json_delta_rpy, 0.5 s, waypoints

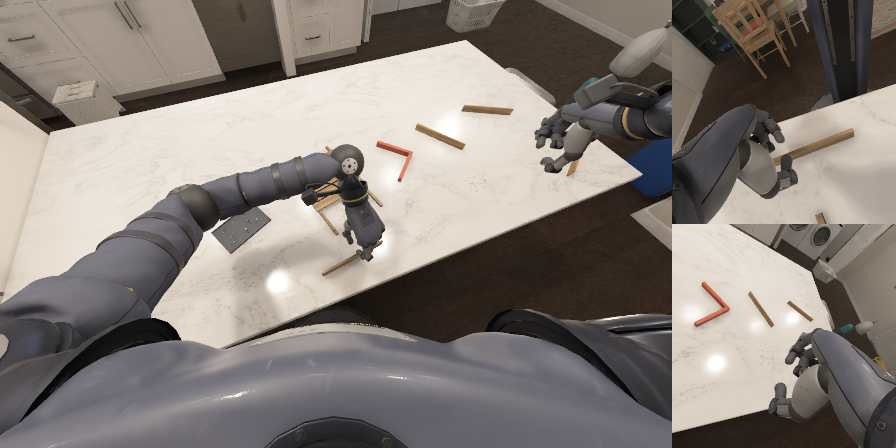R 419 -401 275, 0 -1 -100, 98 -21 0, 17, tips 17 25 107, 17 69 108, 7 44 74, -10 40 66, -22 39 59. L 325 -55 59, -9 11 -99, 83 56 -1, 9, tips 18 -30 107, 18 -64 108, 6 -44 74, -10 -40 66, -22 -39 59. Base. Camera 114 -2 596, 47 -1 -89, -2 -100 0

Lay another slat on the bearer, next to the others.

{"right": {"position": {"x": 0.1, "y": 0.4, "z": 0.1}, "thumb": {"thumb_x": 0.4, "thumb_y": -0.6, "thumb_z": 0.4}, "index": {"index_x": 0.1, "index_y": -0.4, "index_z": -0.1}, "middle": {"middle_x": 0.0, "middle_y": 0.0, "middle_z": -0.8}, "ring": {"ring_x": -0.1, "ring_y": 0.1, "ring_z": -0.2}, "little": {"little_x": 0.1, "little_y": -0.1, "little_z": -0.4}}, "left": {"position": {"x": -7.8, "y": -0.5, "z": -11.0}, "rotation": {"roll": 0.0, "pitch": -0.2, "yaw": -6.5}, "grip": 0.09, "thumb": {"thumb_x": 0.0, "thumb_y": 0.2, "thumb_z": 0.0}, "index": {"index_x": 0.0, "index_y": -0.1, "index_z": 0.1}, "middle": {"middle_x": 0.0, "middle_y": 0.0, "middle_z": 0.6}, "ring": {"ring_x": 0.0, "ring_y": 0.0, "ring_z": -0.5}, "little": {"little_x": 0.0, "little_y": -0.1, "little_z": 0.0}}}
